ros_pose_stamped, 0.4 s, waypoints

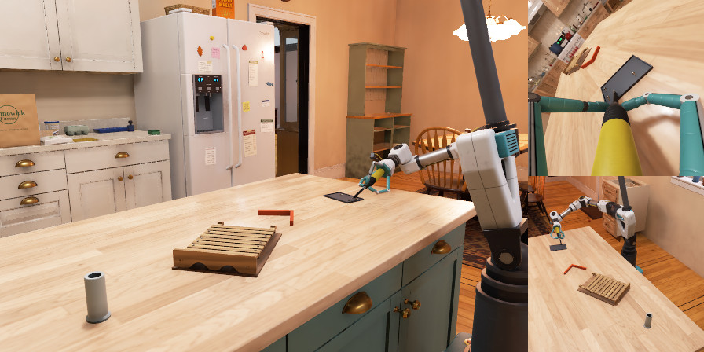R 623 -278 33, 18 87 -46, 14 -48 -87, 20, tips 0 -17 166, 15 7 166, -13 7 166. Base. Camera -206 1283 446, 66 -73 -20, -74 -67 -1
pose: {position: {x: 0.6229, y: -0.2781, z: 0.0328}, orientation: {x: -0.853, y: -0.014, z: -0.114, w: 0.509}}
gripper: {position: 0.0198}
thumb: {thumb_x: 0.0000, thumb_y: -0.0172, thumb_z: 0.1659}
index: {index_x: 0.0153, index_y: 0.0074, index_z: 0.1659}
middle: {middle_x: -0.0130, middle_y: 0.0067, middle_z: 0.1658}
base: {forward: 0.0000, left: 0.0000, turn_left: 0.000}

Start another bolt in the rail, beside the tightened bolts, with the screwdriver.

pose: {position: {x: 0.6249, y: -0.2644, z: 0.0331}, orientation: {x: -0.855, y: -0.014, z: -0.114, w: 0.506}}
gripper: {position: 0.0052}
thumb: {thumb_x: 0.0000, thumb_y: 0.0057, thumb_z: 0.1500}
index: {index_x: -0.0121, index_y: -0.0094, index_z: 0.1425}
middle: {middle_x: 0.0058, middle_y: -0.0053, middle_z: 0.1517}
base: {forward: -0.0001, left: 0.0001, turn_left: 0.000}
